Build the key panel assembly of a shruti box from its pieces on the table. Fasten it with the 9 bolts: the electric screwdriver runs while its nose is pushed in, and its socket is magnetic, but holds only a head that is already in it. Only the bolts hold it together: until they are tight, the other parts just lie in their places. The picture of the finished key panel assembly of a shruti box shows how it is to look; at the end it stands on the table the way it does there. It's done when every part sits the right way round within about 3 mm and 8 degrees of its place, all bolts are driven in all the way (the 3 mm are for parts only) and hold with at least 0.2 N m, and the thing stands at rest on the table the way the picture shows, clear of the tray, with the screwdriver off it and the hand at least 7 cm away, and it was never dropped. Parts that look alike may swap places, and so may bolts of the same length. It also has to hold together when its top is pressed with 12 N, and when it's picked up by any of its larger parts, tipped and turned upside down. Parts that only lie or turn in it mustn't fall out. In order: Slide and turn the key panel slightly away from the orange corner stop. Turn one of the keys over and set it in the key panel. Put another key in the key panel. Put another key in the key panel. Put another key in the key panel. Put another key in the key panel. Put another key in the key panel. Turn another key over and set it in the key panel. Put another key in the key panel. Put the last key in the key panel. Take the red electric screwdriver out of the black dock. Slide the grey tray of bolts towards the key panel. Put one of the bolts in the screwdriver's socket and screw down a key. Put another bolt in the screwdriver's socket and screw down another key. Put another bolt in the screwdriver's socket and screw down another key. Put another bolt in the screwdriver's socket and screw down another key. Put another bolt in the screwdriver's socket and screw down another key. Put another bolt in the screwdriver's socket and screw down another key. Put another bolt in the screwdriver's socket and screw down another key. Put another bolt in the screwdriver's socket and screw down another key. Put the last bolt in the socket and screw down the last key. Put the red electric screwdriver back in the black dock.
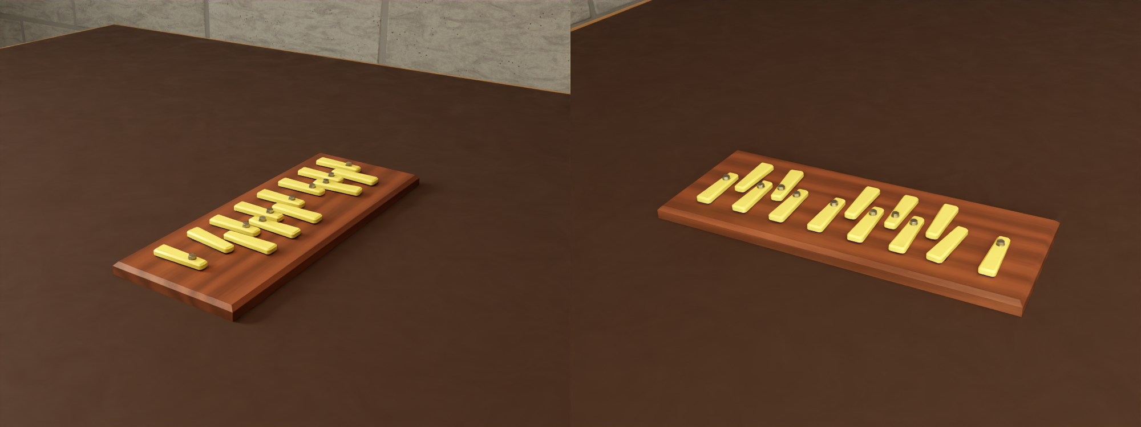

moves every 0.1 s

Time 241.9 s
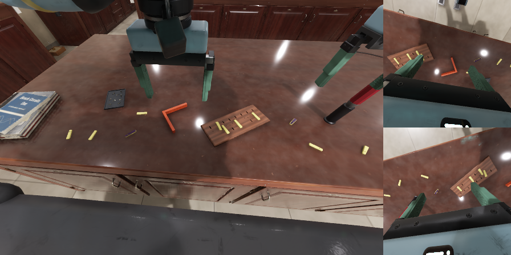C554 R588544309500600500400500508110e621487239 L493547303500600500400500507110e417505292 E505554

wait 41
L501500501
L502501503501501498500
L504501505502502497500
L505501508503503495500
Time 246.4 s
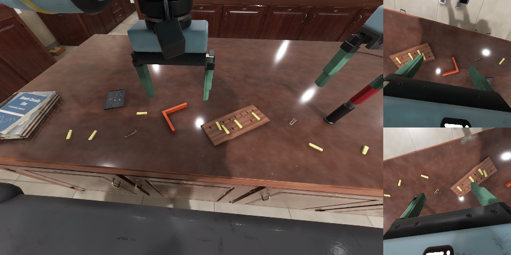C554 R588544309500600500400500508110e621487239 L493547304502600501400502508110e417505292 E505554

L507501510505503494500e496501499
L509501513506504493500
L511500515507506492500
L512499518509507490500e492503499
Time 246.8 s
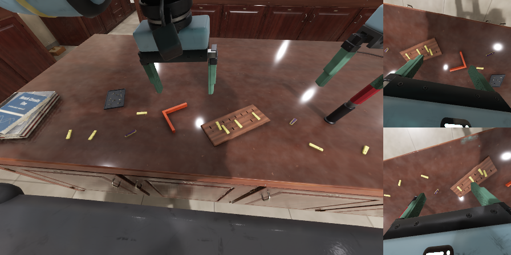C554 R588544309500600500400500508110e621487239 L497547309511599508402510515110e415507292 E505554

L512498520510507489500
L513496522512508488500e490504499
L515494524514510488500
L515491526516511488500e490506499
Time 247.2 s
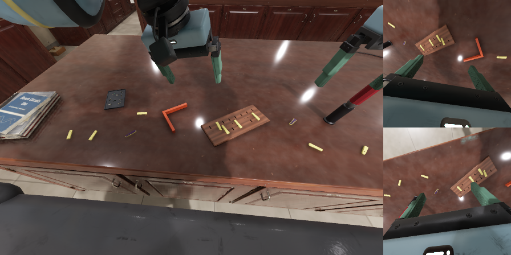C554 R588544309500600500400500508110e621487240 L502546318529593522407522529110e411509292 E505554

L515489527518512488500
L514484527521512488500e487506497
L513480526522513488500
L512476524525515488500e486508497
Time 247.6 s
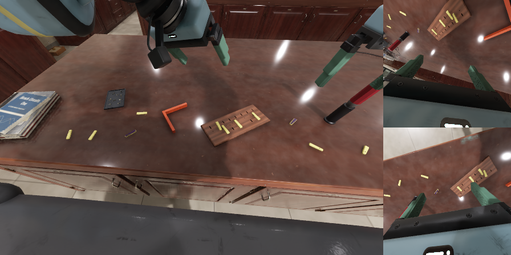C554 R588544309500600500400500508110e621487239 L509539331552575541421525555110e407512291 E505554

L510473523527515489500
L508470520530515491500e485508496
L507468516532516492500
L505465511534516493500e485508495
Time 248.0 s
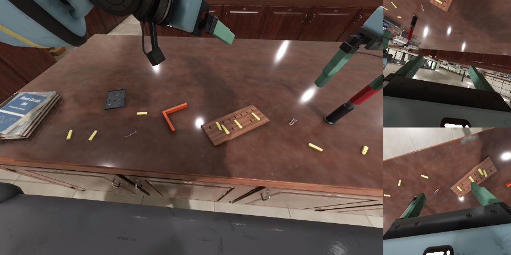C554 R588544309500600500400500508110e621487240 L513527339572546553439505579110e401516290 E505554

L503463506537516494500
L501461499540515495500e485507494
L498461494543515497500
L496461487545515499500
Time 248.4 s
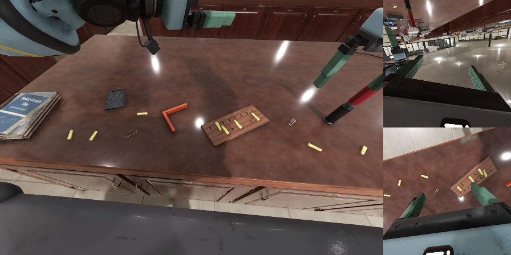C554 R588545310500600500400500508110e621487240 L514511340586509550458458580110e394520288 E505554

L495465481547514500500
L494468474550513502500
L492473469552513503500
L491480465554513505500
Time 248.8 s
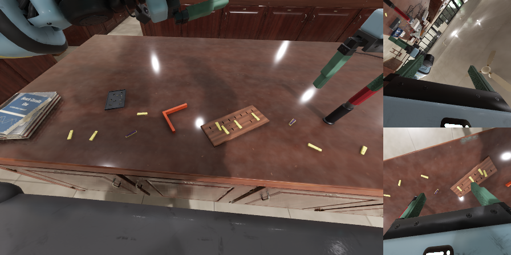C554 R588545310500600500400500508110e621487240 L511497329595483527473411536110e389521284 E505554

L490490463555512506500
L489500462555512507500
L487510463555512509500
L486519467554513511500
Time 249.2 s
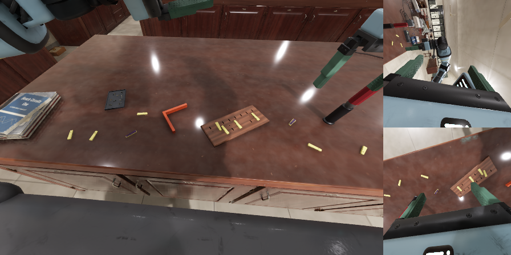C554 R588545310500600500400500508110e621487240 L506497313599486495485409461110e385521281 E505554

L483528473552513512500
L480535479549514513500
L475539485546515514500
L471542492543516516500
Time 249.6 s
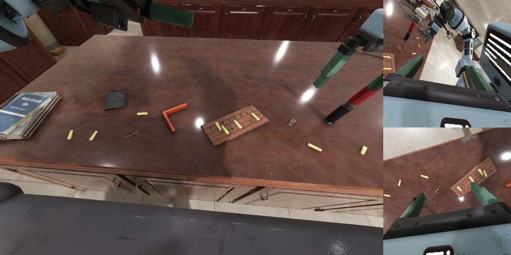C554 R588545310500600500400500508110e621487240 L497511303595517475484457411110e381520278 E505554

L468543498540516517500
L464542503537516518500
L461540508534516519500
L457537512530516520500
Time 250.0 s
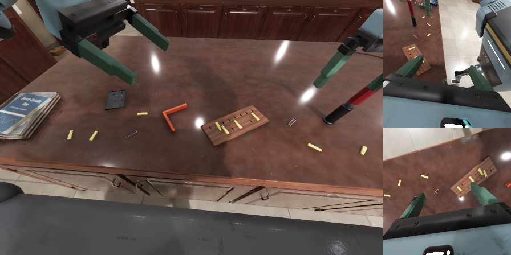C554 R588545310500600500400500508110e621487240 L484527303582551474469500405110e378520275 E505554

L455533514526515521500
L454528515522514521500
L454523515519513521500
L454518514516512520500
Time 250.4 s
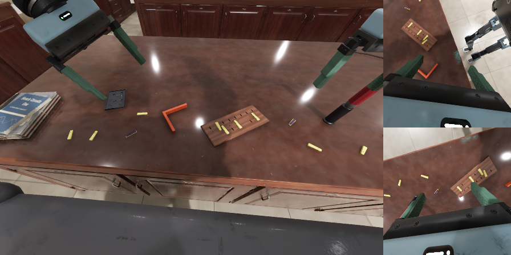C554 R588545310500600500400500508110e621487240 L464541310556581483446520418110e376519272 E505554

L456514513513511519500
L458511512511509519500
L460507511509508518500
L464504509507507516500
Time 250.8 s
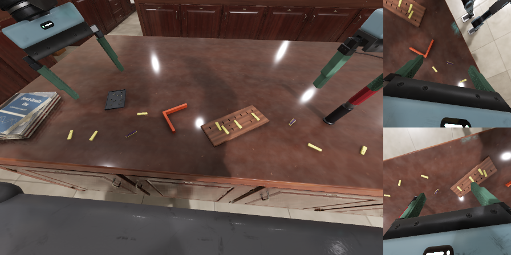C554 R588545310500600500400500508110e621487240 L443547316525597494427515433110e375518270 E505554

L468502507505506514500
L472501505503504512500
L476500504503503510500
L480500503502503508500
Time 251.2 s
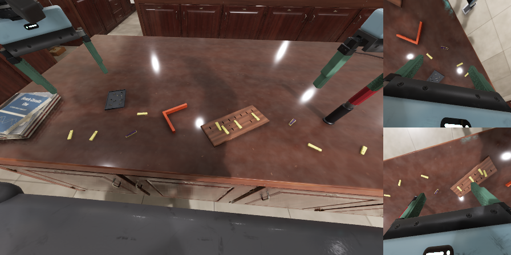C554 R588545310500600500400500508110e621487240 L430547318507600499421505439110e374518268 E505554

L485499502501502507500
L490499502501501505500e500503501
L495500501
hold
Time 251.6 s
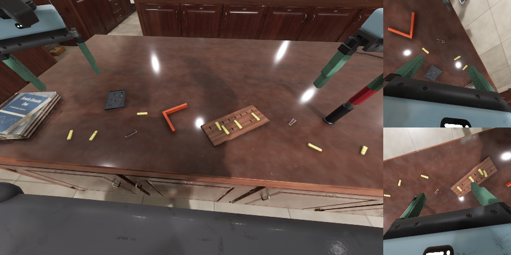C554 R588545310500600500400500508110e621487240 L425547319500600500419500441110e373518268 E505554

hold
L500500500
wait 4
R501500501501498500500
R501500502503497500500
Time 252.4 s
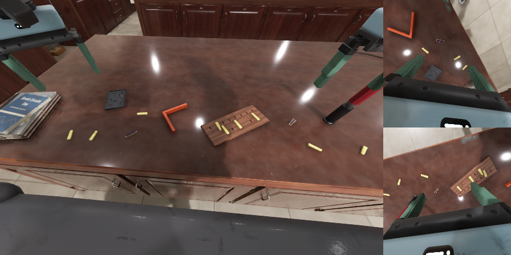C554 R589545310500600501400500506110e621487240 L425547319500600500419500441110e373518268 E505554

R502500503504496500500
R502499504504495500500e499499495
R502499506505493500500
R503498507507492500500e500497492
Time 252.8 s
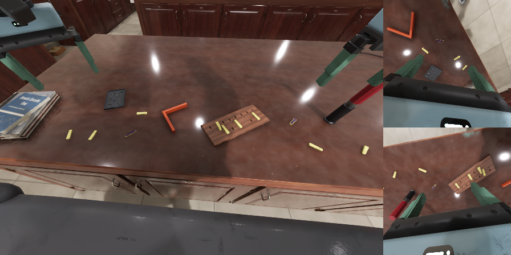C554 R590544312499600508400500497110e622487237 L425546318500600500419500441110e373518268 E505554

R504497507508490499500e501495490
R504498507509489499500e501496490
R504498508510488499500e502498489
R505496509511487498500e502498488 L500500500
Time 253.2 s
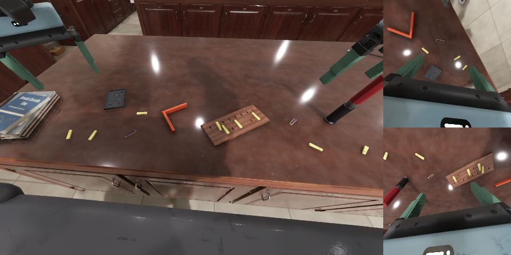C554 R591543315499598520402502483110e622485233 L425546318500600500419500441110e373518268 E505554

R505495510511485497500e503497487
R505494510512484496500e503497486
R505493510514483495500e503498484
R505491510515482494500e504499483
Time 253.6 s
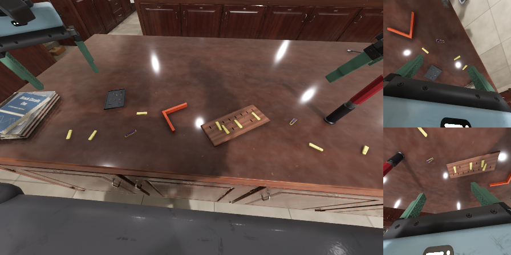C554 R594540320497592540410515458110e624484227 L425546318500600500419500441110e373518268 E505554

R504490509515481494500e504499482
R504489509516480492500e503499482
R503487508517479491500e504500481
R501485507519478489500e504500480
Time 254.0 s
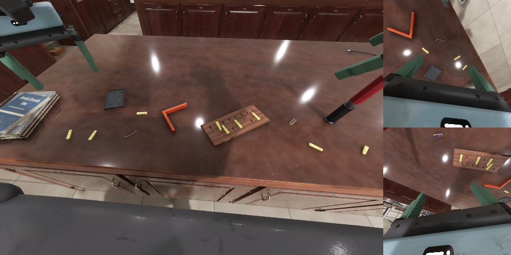C554 R595535323492580560430538440110e625484219 L425546318500600500419500441110e373518268 E505554

R500484506520478488500e504501479
R499483504520478487500e504503480
R498481503521478486500e504504479
R495480500523478484500e504505479
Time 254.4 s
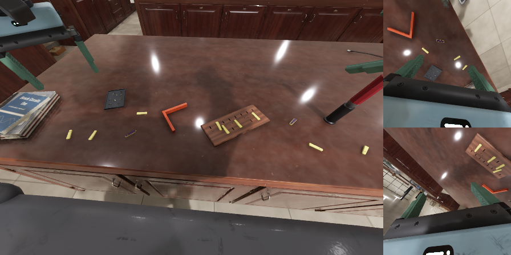C554 R594527325483560578462569438110e627485210 L425546318500600500419500441110e373518268 E505554

R494478498524479482500e505506478
R493474495526480481500e505508478
R494470493530481480500e507511476
R498463490534482480500e509517475
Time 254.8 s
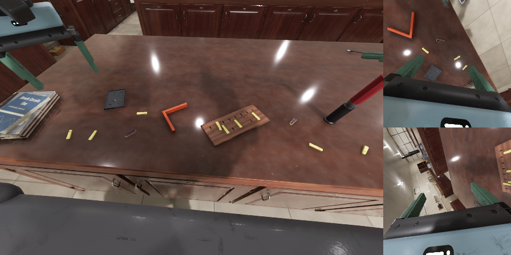C554 R592515323471531591502595468110e630489201 L425546318500600500419500441110e373518268 E505554

R504457488536485481500
R510455487536490483500e514529480
R513458486534492486500e511525484
R512464484531493487500e512529489
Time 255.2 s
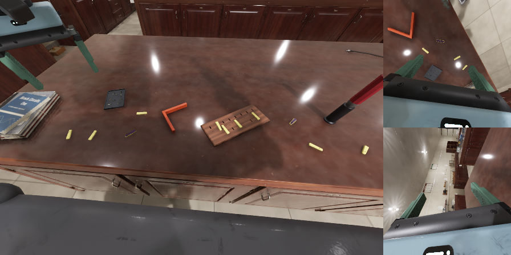C554 R595498317461495592524596516110e635500192 L425546318500600500419500441110e373518268 E505554

R508471482529493487500e515535495
R503477481528492487500e514535499
R497483479527491486500e513534503
R491490479526490485500e511533507
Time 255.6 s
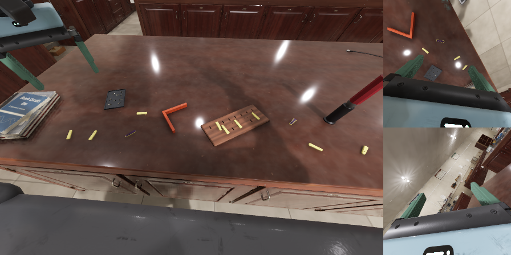C554 R596488309447468578537574556110e641515191 L425546318500600500419500441110e373518268 E505554

R486496479525490484500e510531511
R481504480524489483500e509530514
R478509480523488482500e507526518
R475517482521487481500e506524520
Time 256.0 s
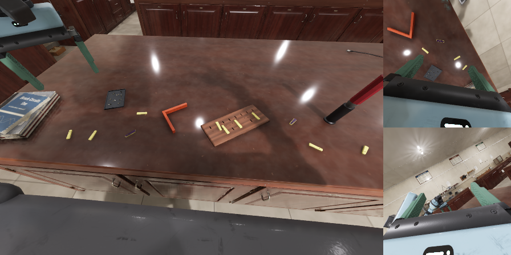C554 R588490299423460550539533586110e645527196 L425546318500600500419500441110e373518268 E505554

R473520483521487480500
R472525485520487479500e504518524
R472530487518487478500 Le500497499
R473534489517486477500
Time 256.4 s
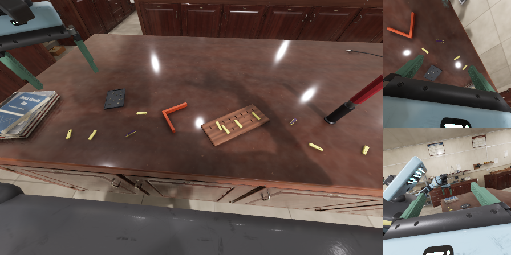C554 R577499293407474527528499596110e646534206 L425546318500600500419500441110e373517268 E505554

R475537490516486476500e500509528
R478540493515487475500e499506528
R482539495514487475500e498501527 Le501502501
R486540498513487475500
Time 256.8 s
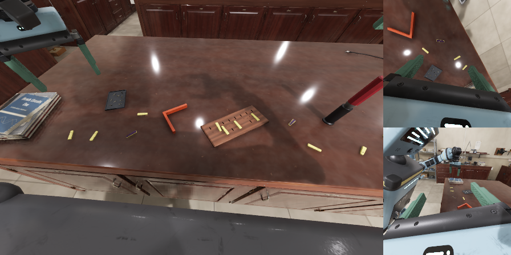C554 R567519290400507503501470595110e646538218 L425547319500600500419500441110e373518268 E505554

R489541499513486472500e496495529
R494538502512488472500
R500537505510490474500e495490522
R504534507509491474500 Le501504501
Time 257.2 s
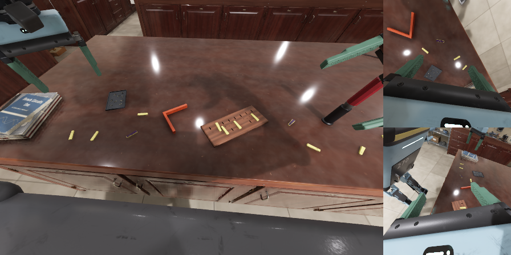C554 R565537292412547491469460586110e644538230 L425548319500600500419500441110e373519268 E505554

R507529508509491474500e494487520
R511526509507492475500 Le501503501
R514519510508493476500e494480514
R516520511506495476500 Le501505501
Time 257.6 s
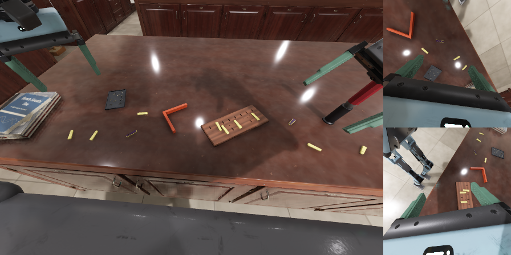C554 R570547296437577489446466577110e641533238 L425548319500600500419500441110e373519268 E505554

R517510512507496478500e493480512
R518512511504497479500 Le501504501
R519503511505497480500e493480509
R519506510503498481500 Le501504501
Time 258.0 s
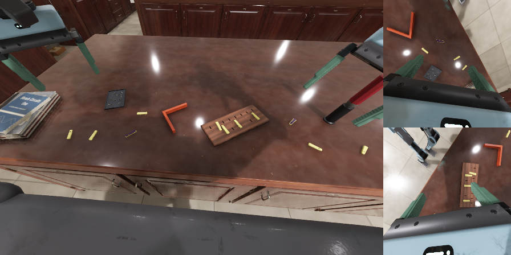C554 R578549300464593493434480572110e638526243 L425546319500600500419500441110e373518268 E505554

R518498510505498483500e493482506
R517501508503499484500
R515495508503499486500
R513498507502500487500e495490505
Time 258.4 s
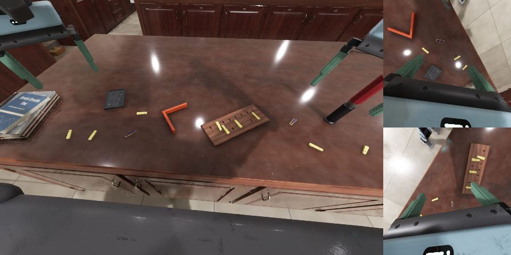C554 R585547304485599497429492570110e635519245 L425545318500600500419500441110e373517268 E505554

R512497506502500489500
R510496504502500491500
R508496503502500493500
R505497503501500495500
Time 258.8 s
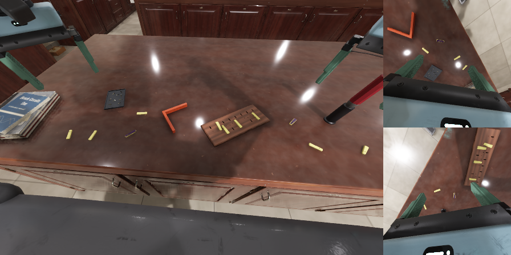C554 R589546306498600500429499570110e634516247 L425546318500600500419500441110e373517268 E505554

R503498502501500497500
hold
R501500500
hold
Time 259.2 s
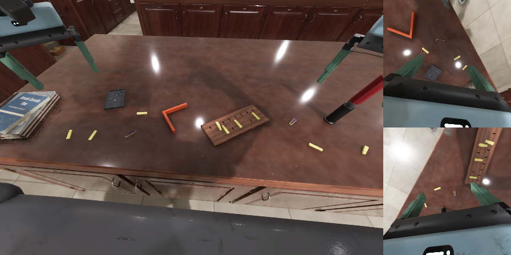C554 R590546306500600500429500570110e633515247 L425546318500600500419500441110e373517268 E505554

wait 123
E495499
E476495
E445488
E411481
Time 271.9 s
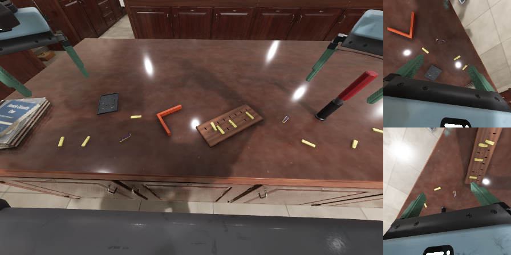C553 R586546310500600500425500566110e632516253 L421546314500600500422500437110e371517261 E502553

E384475
E368471
E366471
E379473
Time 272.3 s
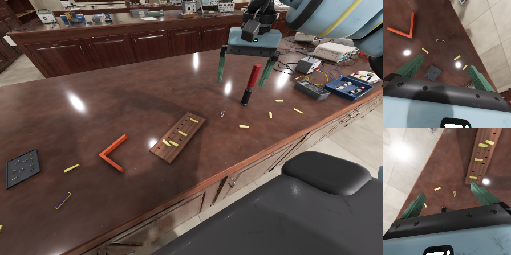C546 R529549341500600500401500516110e598519318 L387549256500600500468500405110e374520185 E469546

E405479
E441487
hold
hold
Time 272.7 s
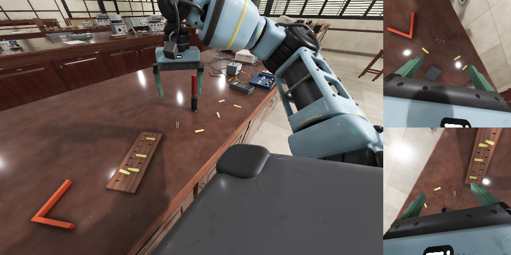C542 R490551343500600500401500483110e563520343 L383551217500600500500500400110e394522145 E451542

hold
hold
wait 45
E503501
E520503
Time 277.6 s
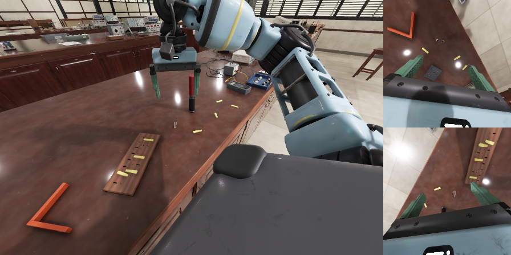C542 R489551343500600500401500483110e563520344 L383551216500600500501500400110e394522144 E450542

E550508
E584513
E613518
E629521
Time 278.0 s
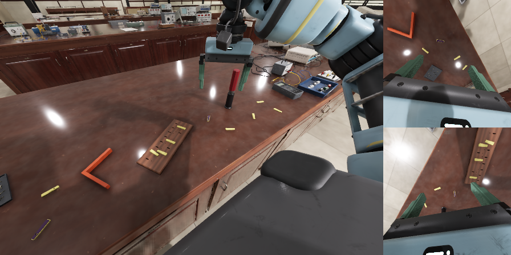C545 R523550342500600500401500512110e594519322 L386550250500600500472500404110e376521179 E467545

E629521
E613518
E582513
hold
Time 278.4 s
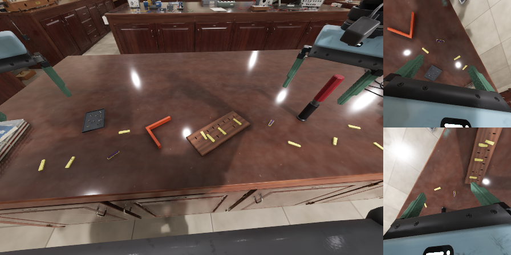C550 R579548315500600500420500561110e630517262 L415548307500600500427500432110e369519250 E498550

hold
hold
hold
hold
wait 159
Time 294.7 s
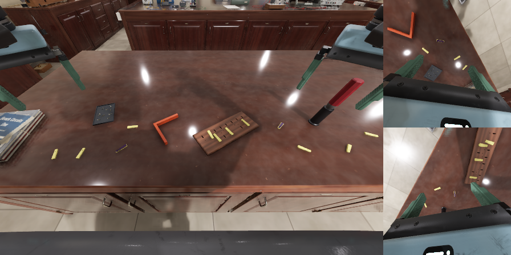C550 R583547312500600500423500564110e631517257 L418547311500600500424500435110e370519256 E500550

R500500500500500500460
R497504502500504500460
R493510505500509500460
R489517509500515500460e494499508
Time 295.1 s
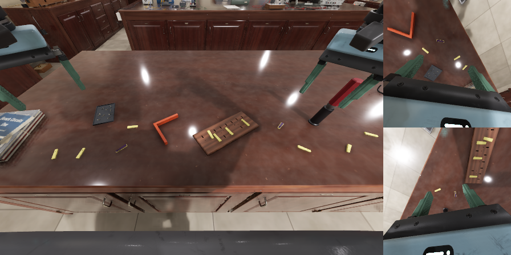C550 R581550314500600500429500571066e631517258 L418547311500600500424500435110e370519256 E500550

R485523513500520500460
R481528516500525500467
R478533518500530500500
R476536520500532500500
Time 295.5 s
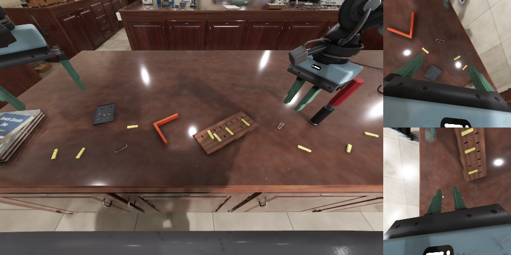C550 R572563321500600500462500593026e626518264 L418547311500600500424500435110e370518256 E500550

R475537521500533500500e482505522
R475537521500534500500
R475537521501534500500
R475538521501534500500
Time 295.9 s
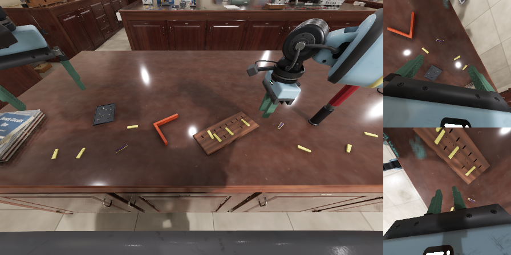C550 R563577329500600499506501600026e617522274 L418547311500600500424500435110e370519256 E500550

R474537521501534501500e475510522
R474537521501533501500
R475535521500532500500
R478532520500530500500
